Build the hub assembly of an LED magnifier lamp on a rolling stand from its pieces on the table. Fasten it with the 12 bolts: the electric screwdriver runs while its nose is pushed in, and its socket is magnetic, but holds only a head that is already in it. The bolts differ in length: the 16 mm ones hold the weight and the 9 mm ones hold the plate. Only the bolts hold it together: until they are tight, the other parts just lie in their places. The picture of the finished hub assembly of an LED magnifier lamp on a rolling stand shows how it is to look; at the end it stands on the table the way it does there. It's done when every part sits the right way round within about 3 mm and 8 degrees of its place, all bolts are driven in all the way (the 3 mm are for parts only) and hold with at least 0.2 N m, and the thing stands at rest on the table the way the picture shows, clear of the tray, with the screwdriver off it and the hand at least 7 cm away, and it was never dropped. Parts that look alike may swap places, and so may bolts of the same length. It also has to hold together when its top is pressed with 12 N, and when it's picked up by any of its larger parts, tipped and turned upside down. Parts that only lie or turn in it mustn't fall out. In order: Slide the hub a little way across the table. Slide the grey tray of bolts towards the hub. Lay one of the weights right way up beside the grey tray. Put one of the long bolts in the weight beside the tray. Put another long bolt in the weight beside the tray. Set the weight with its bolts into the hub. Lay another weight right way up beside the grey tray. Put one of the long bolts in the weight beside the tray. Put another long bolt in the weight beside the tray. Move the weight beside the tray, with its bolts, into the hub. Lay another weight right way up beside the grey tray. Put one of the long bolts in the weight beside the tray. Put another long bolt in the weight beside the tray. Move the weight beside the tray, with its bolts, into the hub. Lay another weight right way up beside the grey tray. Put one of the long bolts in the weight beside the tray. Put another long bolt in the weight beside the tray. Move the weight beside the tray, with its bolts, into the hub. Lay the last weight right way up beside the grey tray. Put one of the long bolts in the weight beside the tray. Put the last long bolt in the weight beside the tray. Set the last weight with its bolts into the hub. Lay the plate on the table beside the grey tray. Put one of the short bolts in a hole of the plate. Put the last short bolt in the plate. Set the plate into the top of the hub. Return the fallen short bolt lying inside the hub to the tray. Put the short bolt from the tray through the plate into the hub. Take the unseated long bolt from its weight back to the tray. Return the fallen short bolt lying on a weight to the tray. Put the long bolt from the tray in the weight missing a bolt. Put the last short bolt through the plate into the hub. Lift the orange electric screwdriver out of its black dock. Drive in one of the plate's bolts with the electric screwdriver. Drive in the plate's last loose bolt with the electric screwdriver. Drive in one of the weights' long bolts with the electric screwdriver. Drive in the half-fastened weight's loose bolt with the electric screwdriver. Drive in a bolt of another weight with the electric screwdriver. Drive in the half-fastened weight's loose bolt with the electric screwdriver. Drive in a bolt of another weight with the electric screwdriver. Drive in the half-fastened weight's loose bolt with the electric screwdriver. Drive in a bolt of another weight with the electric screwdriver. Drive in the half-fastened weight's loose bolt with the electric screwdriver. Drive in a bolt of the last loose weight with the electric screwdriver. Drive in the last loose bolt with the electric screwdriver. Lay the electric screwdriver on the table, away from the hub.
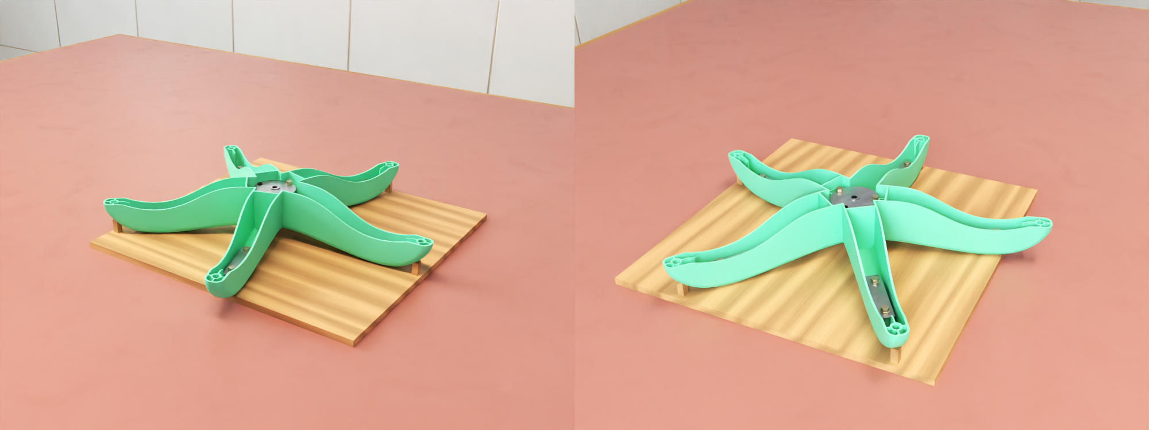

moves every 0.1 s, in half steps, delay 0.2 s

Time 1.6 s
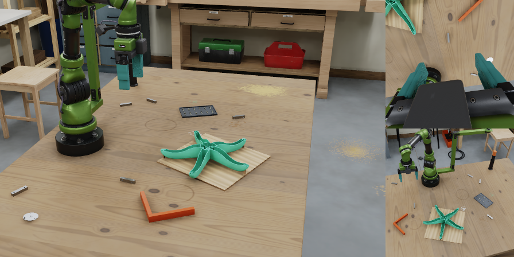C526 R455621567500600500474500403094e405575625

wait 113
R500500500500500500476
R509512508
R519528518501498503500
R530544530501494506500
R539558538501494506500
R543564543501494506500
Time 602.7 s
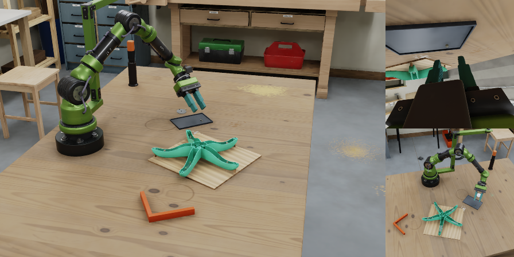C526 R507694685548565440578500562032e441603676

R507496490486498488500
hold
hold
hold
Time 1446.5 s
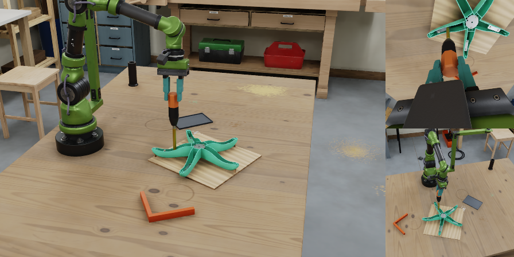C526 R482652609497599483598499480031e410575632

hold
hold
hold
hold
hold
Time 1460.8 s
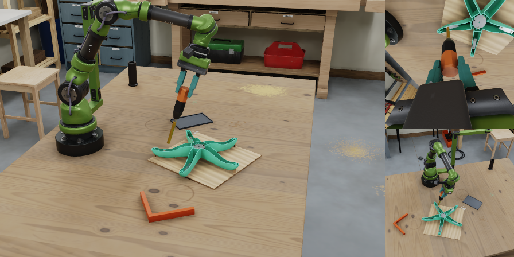C526 R490647611468594485593528476031e432583630

hold
hold
hold
hold
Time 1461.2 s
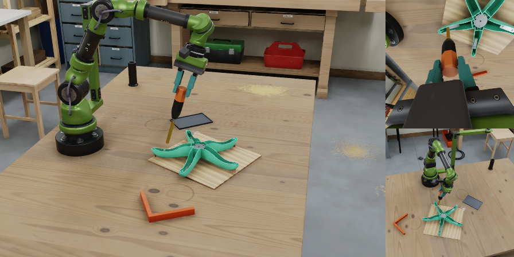C526 R489647610469594486593527475031e430582629

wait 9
R498502499
R497512491
R494520484499500502500
R494520487
R495516497
R497512501
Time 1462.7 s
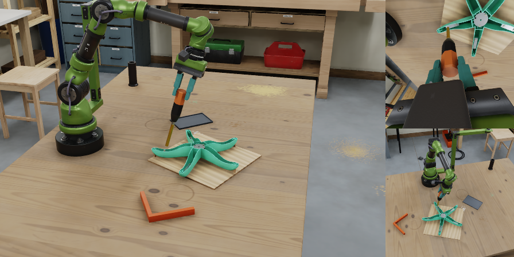C526 R488650608469594486593527475031e430582629

R497508501
hold
R497500501
R496500502
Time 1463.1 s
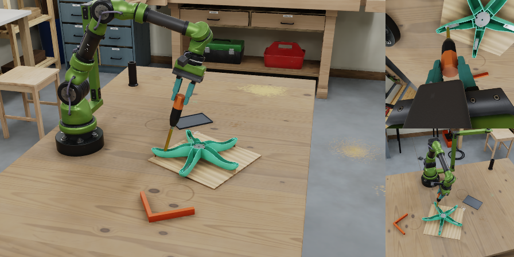C526 R487653608468594486593527475031e430582629

R492500502501500498500
R480496501499500490500
R469494503499500483500
R464494503499500480500
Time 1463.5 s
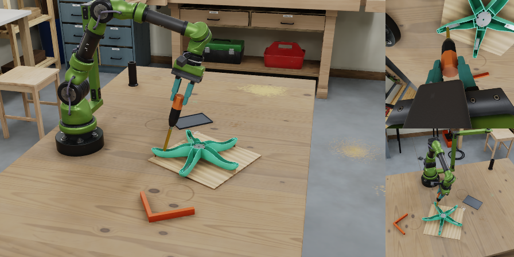C526 R486653608469594486593527475031e429582629

R463496502500500478500
R462498503500500478500
R463500504499500480500
R471498504498500484500
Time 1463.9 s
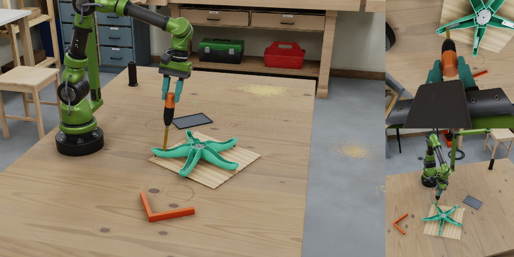C526 R479652608485598485596511475031e414576631

R479500503499500490500
R496500499501500498500
R507500500501500506500
R509500501
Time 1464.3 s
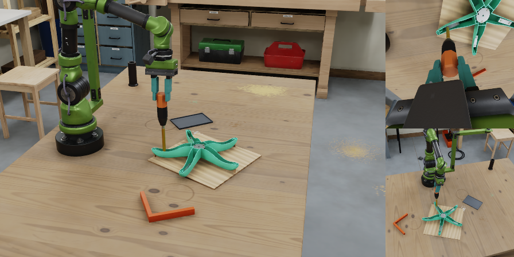C526 R473652609498599483597498475031e401574635

hold
hold
hold
hold
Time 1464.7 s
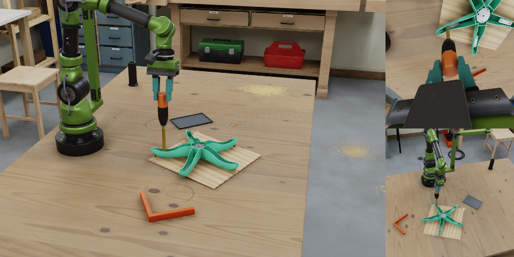C526 R474652609495599483597500475031e403574634

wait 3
R500502500
R500506500
R500508500
R500510500
R500510500
R500510500
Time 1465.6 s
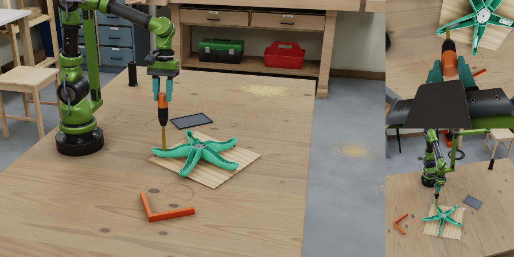C526 R474652609495599483597500475031e403574634

R500510500
hold
hold
hold
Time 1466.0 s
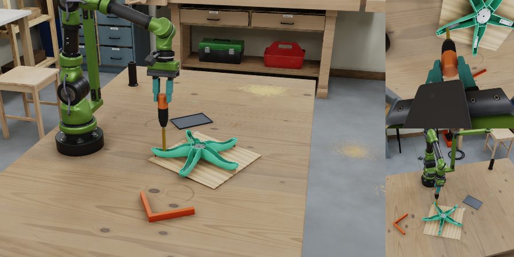C526 R474653609495599484597500475031e403574634

hold
R499510502
hold
hold
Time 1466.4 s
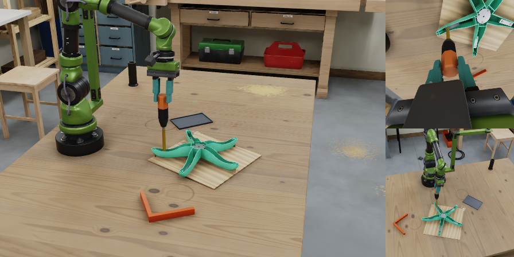C526 R474653609495599484597500475031e403574634

hold
hold
hold
hold
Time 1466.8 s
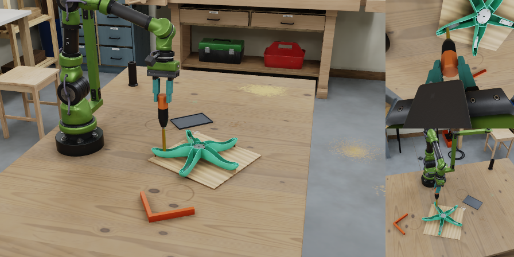C526 R474653609495599483597500475031e403574634

R500510500
hold
hold
hold
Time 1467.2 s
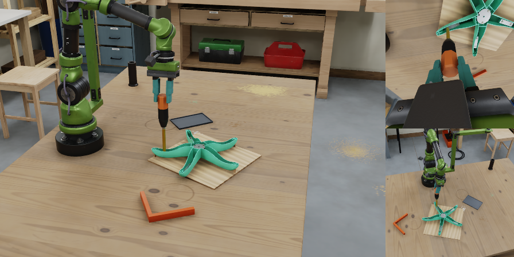C526 R474653609495599484597500475031e403574634

hold
hold
R498510499
hold
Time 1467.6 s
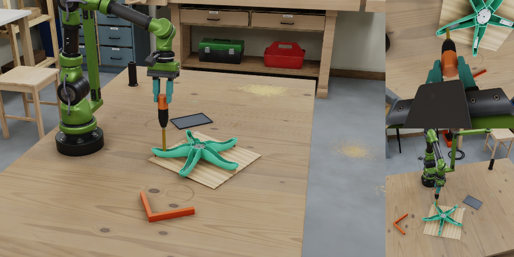C526 R474653609495599484597500475031e404574634

hold
hold
hold
R500510500
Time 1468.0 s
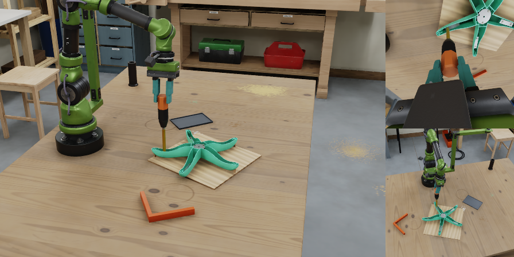C526 R474653609496599484597500475031e403574634

hold
hold
hold
hold
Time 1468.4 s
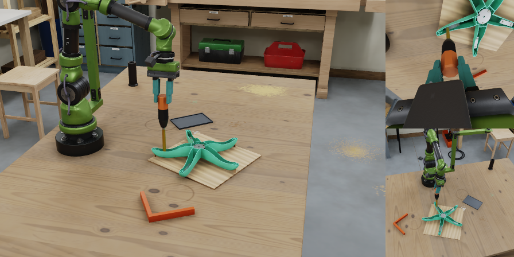C526 R474653609495599484597501475031e404574634

R500510500
hold
hold
hold
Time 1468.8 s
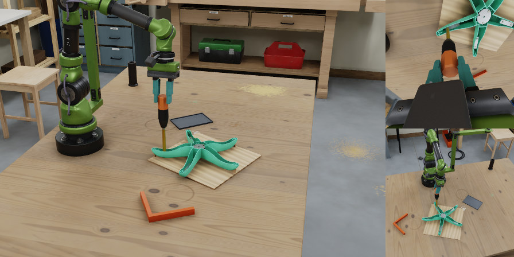C526 R474654609495599484597501475031e404574634

R498510499
hold
hold
R500510500
